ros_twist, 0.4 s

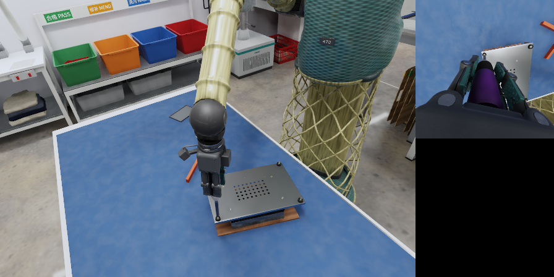R 936 -30 256, 0 -2 -100, -93 -38 0, 35. Base. Camera 1325 318 831, -59 -53 -61, -61 78 -9

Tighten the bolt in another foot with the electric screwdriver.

twist: {linear: {x: -0.001, y: 0.002, z: 0.027}, angular: {x: 0.00, y: 0.00, z: 0.00}}
gripper: {position: 0.025}
cmd_vel: {linear: {x: 0.000, y: 0.000}, angular: {z: 0.000}}
